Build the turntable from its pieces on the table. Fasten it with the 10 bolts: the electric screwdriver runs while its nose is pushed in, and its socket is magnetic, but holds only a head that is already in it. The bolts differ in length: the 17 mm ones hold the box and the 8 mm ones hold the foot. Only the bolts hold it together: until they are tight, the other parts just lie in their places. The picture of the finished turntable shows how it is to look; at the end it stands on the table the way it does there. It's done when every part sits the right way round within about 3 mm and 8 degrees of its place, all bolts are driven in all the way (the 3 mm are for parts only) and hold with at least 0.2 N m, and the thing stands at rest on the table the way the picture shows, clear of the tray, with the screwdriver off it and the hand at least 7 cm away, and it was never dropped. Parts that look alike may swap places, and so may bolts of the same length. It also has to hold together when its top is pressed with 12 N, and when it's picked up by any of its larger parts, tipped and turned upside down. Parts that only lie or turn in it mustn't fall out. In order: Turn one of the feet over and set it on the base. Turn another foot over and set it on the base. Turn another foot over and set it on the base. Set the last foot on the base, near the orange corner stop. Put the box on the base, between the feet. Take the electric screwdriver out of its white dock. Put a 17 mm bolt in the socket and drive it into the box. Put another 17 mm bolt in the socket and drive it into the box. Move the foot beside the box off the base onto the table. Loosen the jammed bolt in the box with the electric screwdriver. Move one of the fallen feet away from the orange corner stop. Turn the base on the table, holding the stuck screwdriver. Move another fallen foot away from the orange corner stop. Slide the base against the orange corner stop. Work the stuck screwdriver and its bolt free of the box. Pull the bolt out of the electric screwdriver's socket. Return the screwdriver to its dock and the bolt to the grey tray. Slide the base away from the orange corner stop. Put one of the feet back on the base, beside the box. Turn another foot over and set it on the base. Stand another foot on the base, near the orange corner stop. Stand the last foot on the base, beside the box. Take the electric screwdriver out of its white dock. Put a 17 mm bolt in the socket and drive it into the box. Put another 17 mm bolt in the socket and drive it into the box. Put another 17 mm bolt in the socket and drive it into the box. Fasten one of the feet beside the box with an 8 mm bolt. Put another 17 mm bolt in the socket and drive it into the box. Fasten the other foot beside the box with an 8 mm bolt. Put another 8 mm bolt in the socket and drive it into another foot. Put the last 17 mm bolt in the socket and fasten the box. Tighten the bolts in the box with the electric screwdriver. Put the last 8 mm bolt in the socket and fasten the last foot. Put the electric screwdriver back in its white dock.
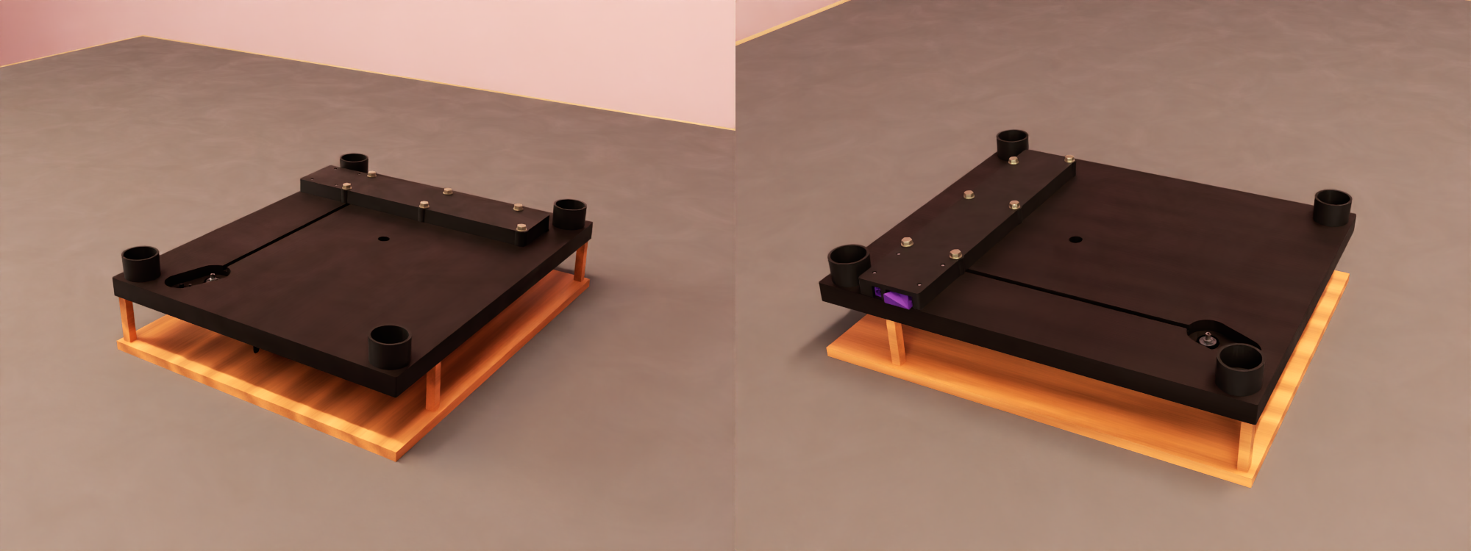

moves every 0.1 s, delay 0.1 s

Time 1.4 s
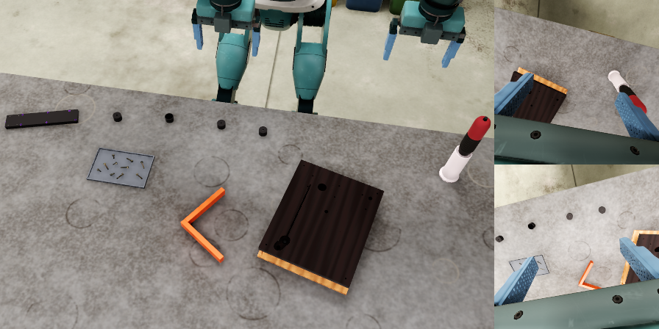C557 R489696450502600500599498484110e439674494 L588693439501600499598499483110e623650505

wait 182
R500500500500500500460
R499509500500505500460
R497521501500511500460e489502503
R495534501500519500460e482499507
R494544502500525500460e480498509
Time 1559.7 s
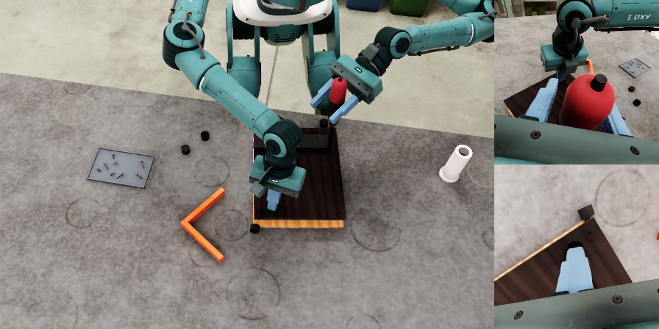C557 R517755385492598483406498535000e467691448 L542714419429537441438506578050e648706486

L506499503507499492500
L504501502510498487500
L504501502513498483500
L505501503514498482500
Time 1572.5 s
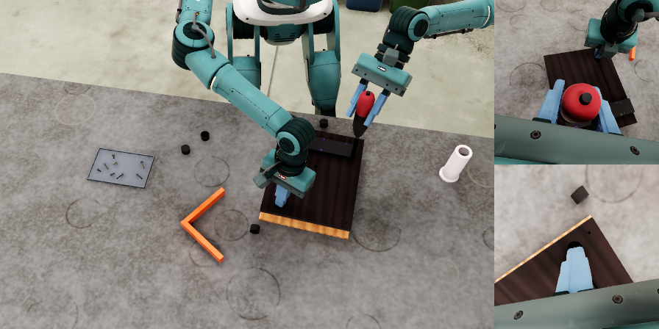C557 R522755387489598486418499558000e472691447 L560713413457569442422505563034e647692483

hold
hold
L503502497
L503501497
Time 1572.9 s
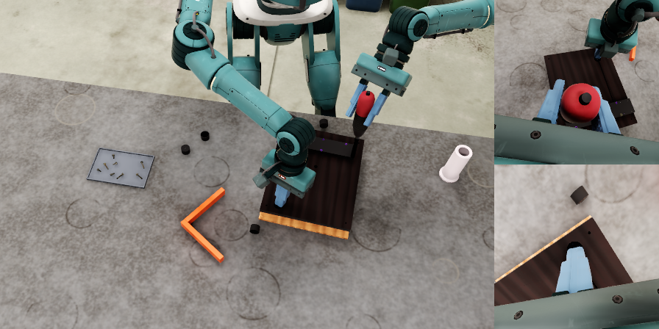C557 R522755387489598486419499558000e472691447 L560713412458569442422505562034e647691483

L503501497
hold
hold
hold
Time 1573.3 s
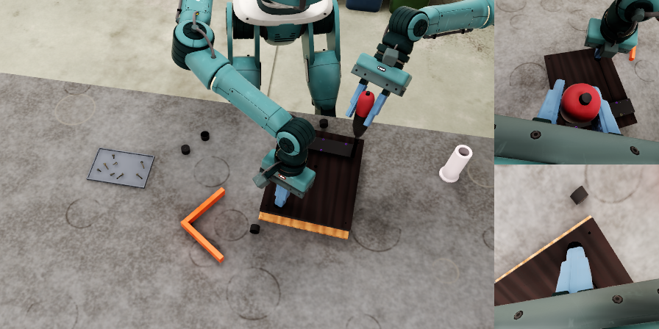C557 R522755387489598486419499558000e472691447 L560713413457569442422505563034e647691483

L503502497
L503501497
hold
L504502497
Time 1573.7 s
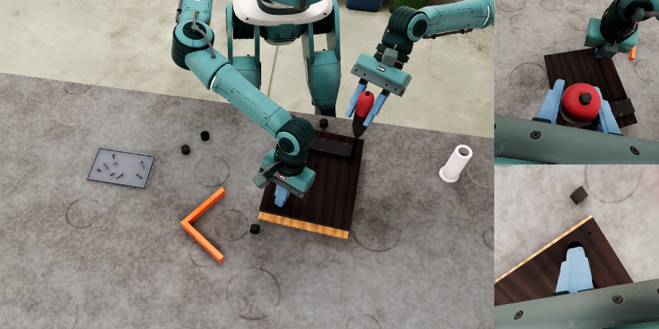C557 R522755387489598486419499558000e472691447 L560713413458570442422505563034e647691482

R496503500 L504501497
hold
R496506499
R496503499
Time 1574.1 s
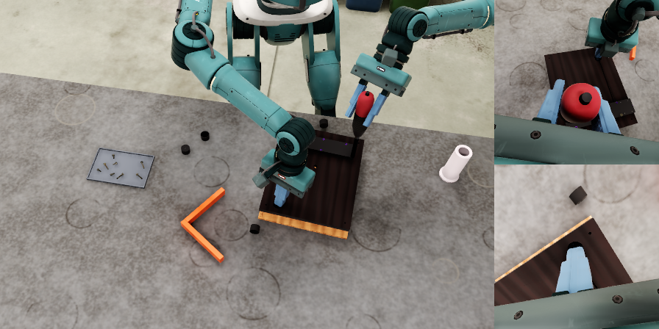C557 R522755387489598487419498558000e472691447 L560713412458570442422505563034e646691482

hold
hold
L504501497
L504501497
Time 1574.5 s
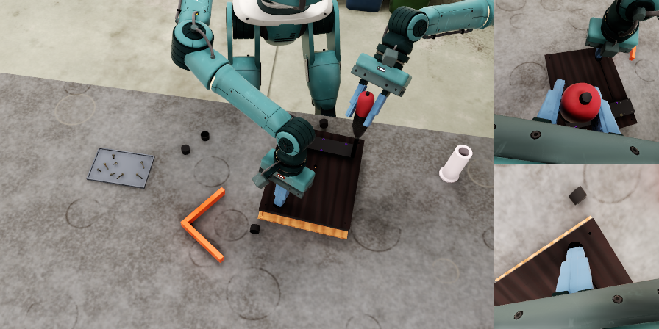C557 R522755387489598487419498558000e472691447 L560713412458570442422505563034e646691482

hold
hold
hold
hold
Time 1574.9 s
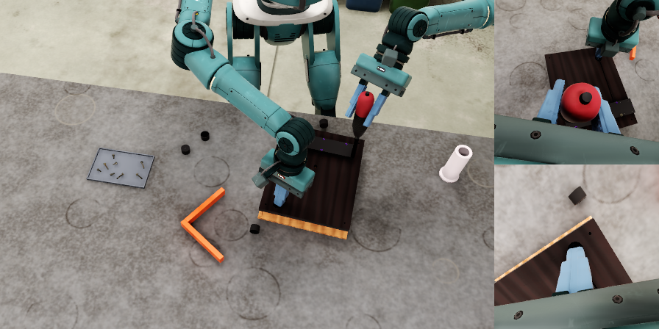C557 R521755387489599487419498558000e472691447 L560713412458570442422505563034e646691482

hold
hold
L503501498
hold
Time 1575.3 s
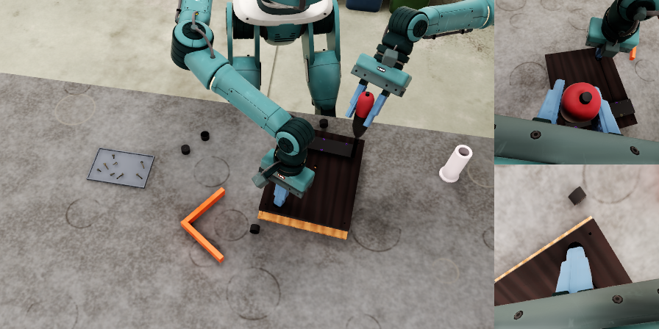C557 R521755387489599487419498558000e472691447 L560713412458570442422505563034e646691482

L504500498
L504501498
hold
hold
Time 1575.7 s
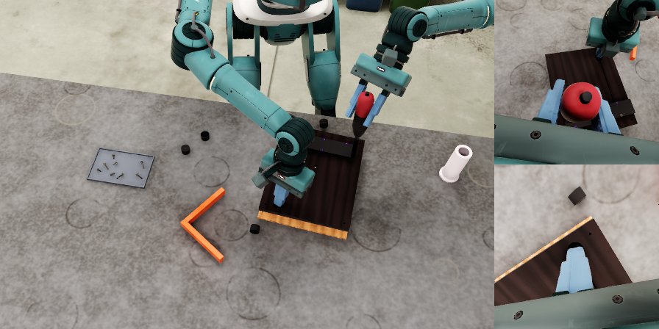C557 R521755387489598487419498558000e472691447 L560713412458570442422505562034e646691482

hold
L504500498
hold
hold
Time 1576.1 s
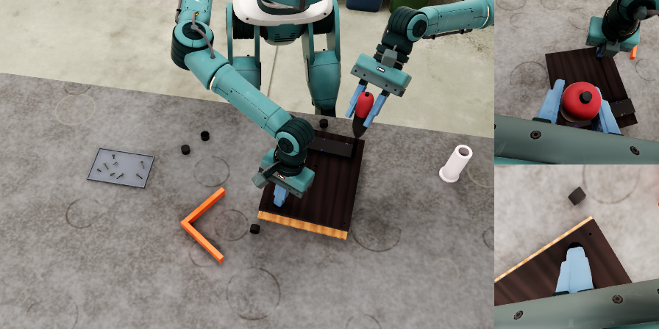C557 R521755387488598487419498558000e472691447 L560713412458570442422505562034e646691482

L503501498
L503500498
hold
hold
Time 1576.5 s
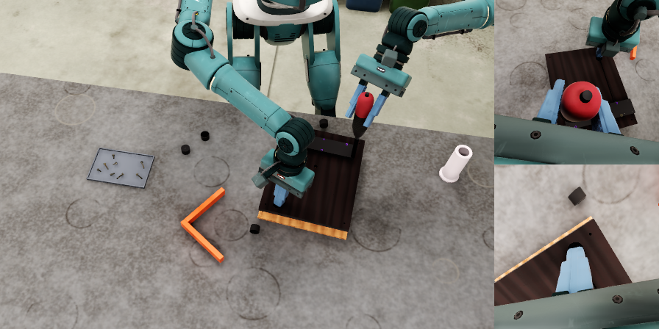C557 R521755387489598487419498558000e472691447 L560713412458570442422505562034e646691482

L503501498
hold
L504500498
hold
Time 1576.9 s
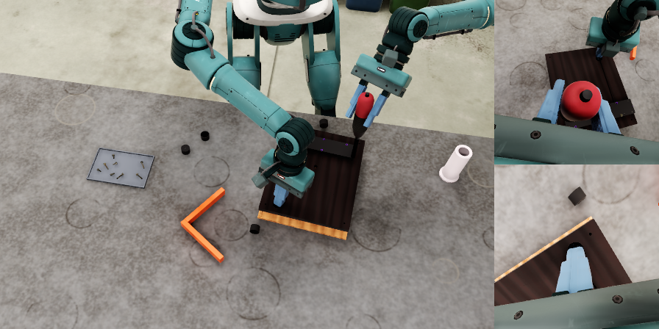C557 R521755387488598487419498558000e472691447 L560713412458570442422505562034e646691482

R497503499500501501500
R496504501500504501500 L505501495499498500500
R494504503500506501500 L506501492499497500500
R493504504501506501500 L507500491498496500500
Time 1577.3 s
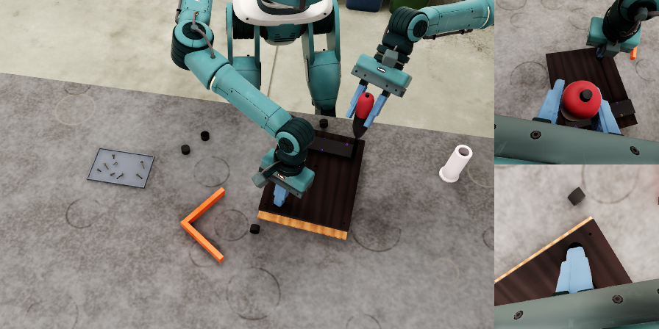C557 R521755387488598487420498560000e472691447 L560713412459571442422505562034e646691482

R492507504501507501500 L507500490497496500500
R491504503501507501500 L507500489498497500500
R490507504501507502500 L507499489498496500500
R489507503501507502500 L506499490498496500500
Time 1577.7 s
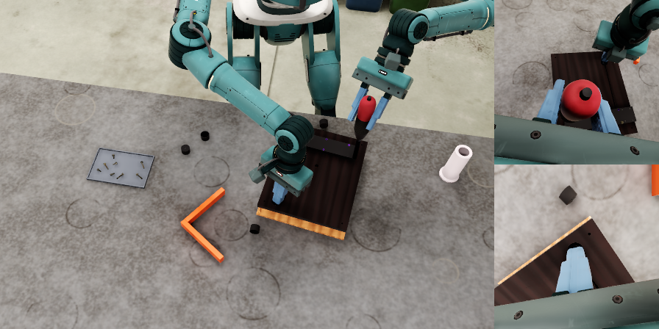C557 R520755389488599488426499567000e470690447 L562713409461570441419504558034e645691481

R488507504501508502500 L506499489498496500500
R488504504501508502500 L506500489498496500500
R489507504501507502500 L506500489498496500500
R489507504501507502500 L506500489498497500500
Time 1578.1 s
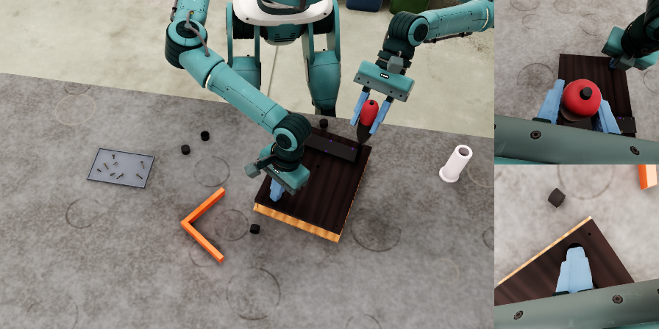C557 R519755391487599489433499574000e468690448 L563713406464569438416504554034e644692480

R489504506502508502500 L505500488499497500500
R489507505501508502500 L505500488499496500500
R490504504501507502500 L505500489499496500500
R489504505501507502500 L505500489500496501500
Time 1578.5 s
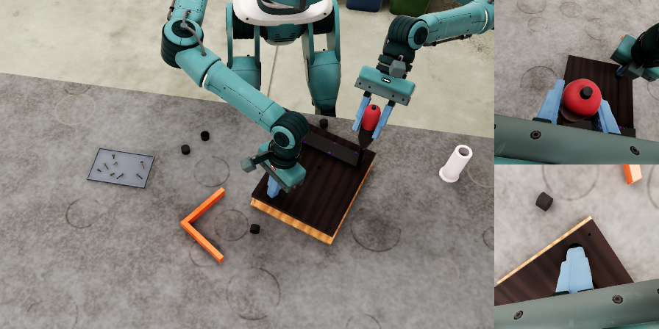C557 R517755393486599491440499580000e467690448 L563713403466569436414504551034e643692479

R489504505501508502500 L505500488499496500500
R489504504501508502500 L504500489499496500500
R489504504501508502500 L504501488499496500500
R489505505501507503500 L504502488499496500500
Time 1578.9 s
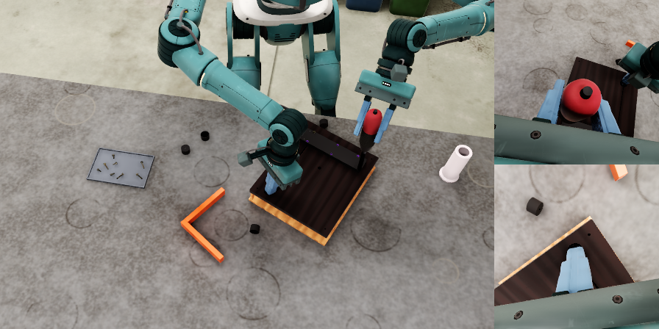C557 R516754395486599492448499585000e465690448 L564713400468569435412503547034e642692478

R490505504501506503500 L505500490
R491504502501504502500 L505500493500498500500
hold
hold
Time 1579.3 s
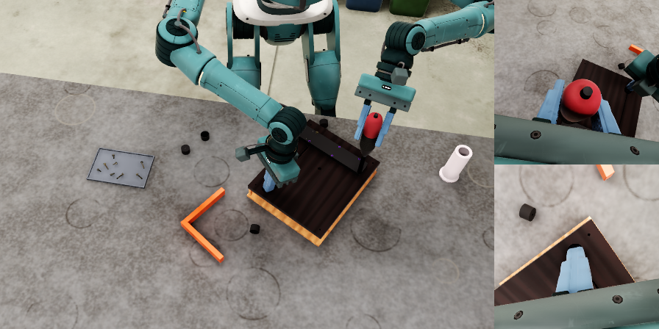C557 R515754396485599493454499589000e463689448 L564713398470569434410503544034e641692477

R492505500
hold
L505502495
L505501495
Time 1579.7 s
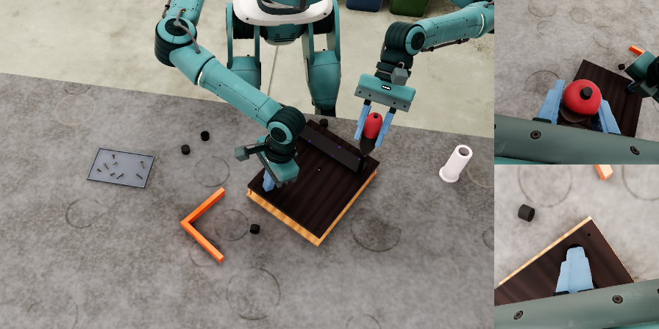C557 R515754397485599493454499589000e463689448 L564713398470568434410503544034e641692477

hold
hold
hold
hold
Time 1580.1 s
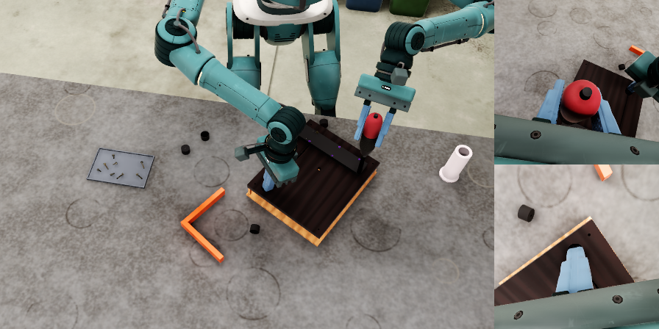C557 R515754397485599494454499589000e463689448 L564713398470568434410503544034e640692477

hold
L505502495
hold
hold
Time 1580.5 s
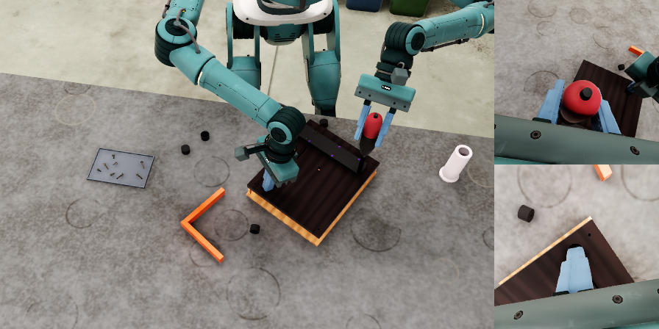C557 R515754397485599494454499589000e463689448 L564713398470568434410503544034e640692477

L505501496
hold
hold
hold
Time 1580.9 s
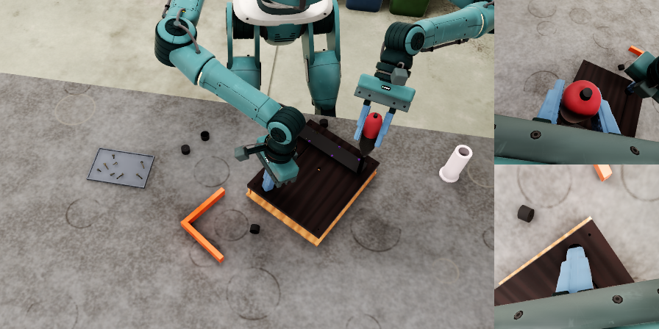C557 R514754397485599494454499589000e463689448 L564713398470568434410503544034e641692477

hold
hold
hold
hold
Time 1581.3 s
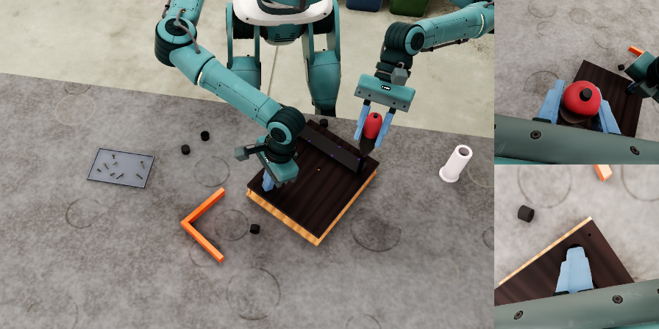C557 R514754397485599494454499589000e463689448 L564713398470568433410503544034e640692477

hold
hold
R493505500501502502500 L505502495
R492505502501505502500 L505501491500497500500
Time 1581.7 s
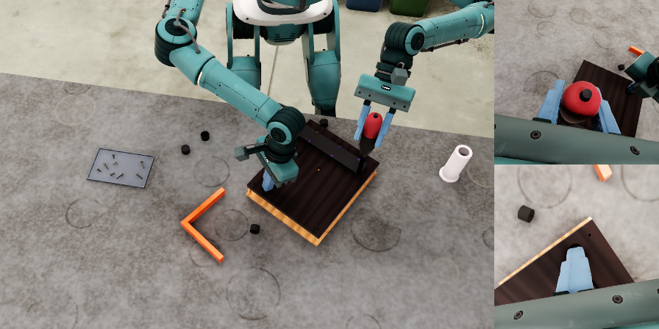C557 R514754397485599494454499589000e463689448 L564713398470568434410503544034e640692477

R491505503501507502500 L504501488499497500500
R489506505501507502500 L503501487498497499500
R488509505501507502500 L502501487498497499500
R488509505501508502500 L502500486499496500500
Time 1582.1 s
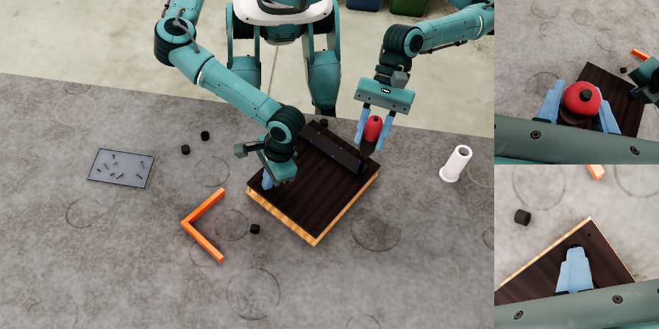C557 R514754398484599494461499592000e462689448 L563713395472569433409503541034e638692475

R489508504502508502500 L503501486499496500500
R488508504502508503500 L502501487499496500500
R488508505502507503500 L503501486499496500500
R487508506502507503500 L502501486499497500500
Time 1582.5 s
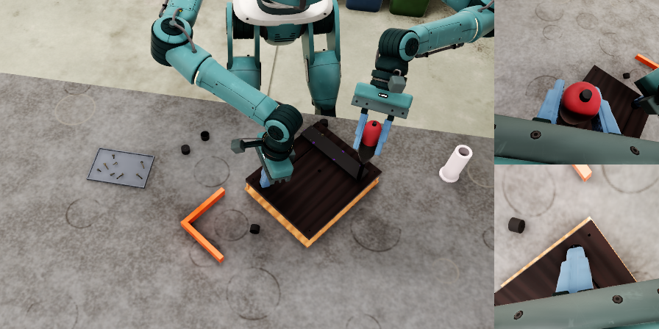C557 R512755399484599496471500596000e461689449 L563713392476568431407504537034e635691473

R488508506502508502500 L502501486500496500500
R489508507502508502500 L503501487499496500500
R490508508502508503500 L503501488499496500500
R491507508502507503500 L503501489500496500500
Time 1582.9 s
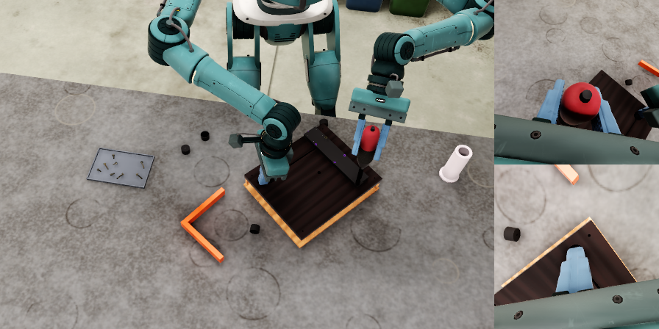C557 R511755401485599497481500598000e459689449 L562712388478567429406504533034e632691471

R491507510503507503500 L502500489500496500500
R491507509503507502500 L502501490500495500500
R491507509503507502500 L503501490500495500500
R492507509502507503500 L503501490500496500500e495496497
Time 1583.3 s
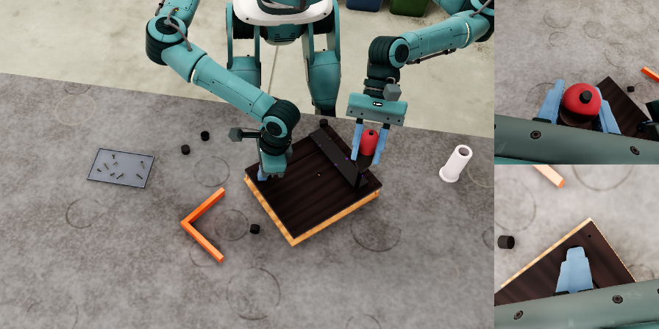C557 R511755404484599499489499599000e458689449 L561712386482567428404505528033e630691469

R492507510502507503500 L503500491500496500500
L503500493
hold
R493504503
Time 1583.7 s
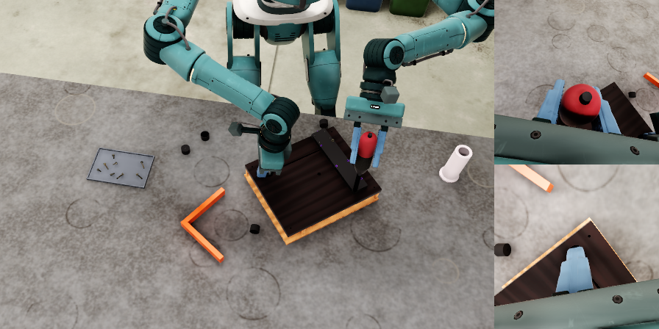C557 R511755406484599500496499600000e457689449 L561712385485566427403505525034e628690468

hold
R493505502
hold
hold
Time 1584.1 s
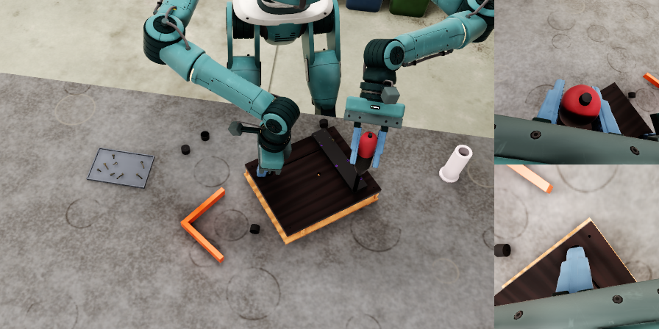C557 R510754406484599501496499600000e457689450 L561712384485567427403504524034e628690468

hold
hold
hold
L505501496
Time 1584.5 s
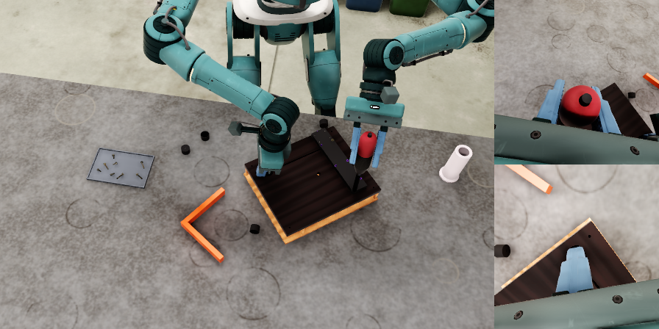C557 R510754406483599501496499600000e457689450 L561712384484566427403504524034e628690468

hold
hold
hold
hold
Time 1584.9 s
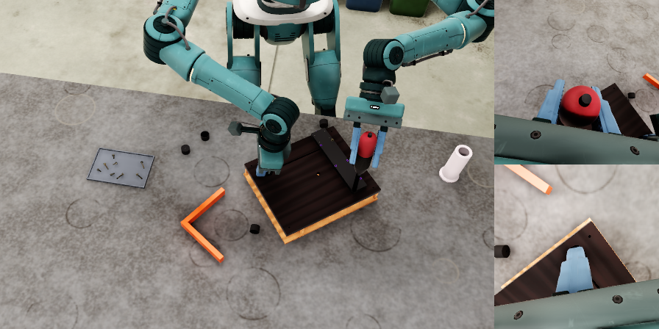C557 R510754406483599501496498600000e457689449 L561712384485566427403505524034e628690468

hold
hold
hold
hold
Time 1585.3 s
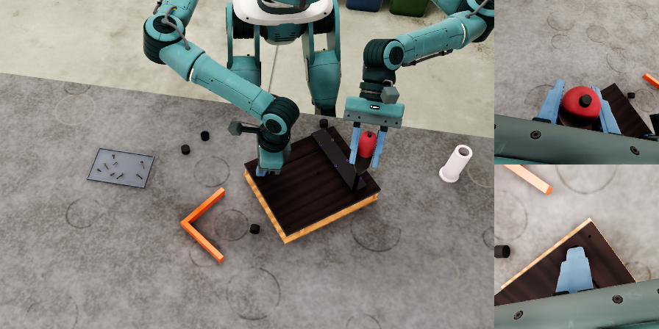C557 R510754406483599501496498600000e457689449 L561712384485566427403504524034e628690468

hold
hold
hold
hold
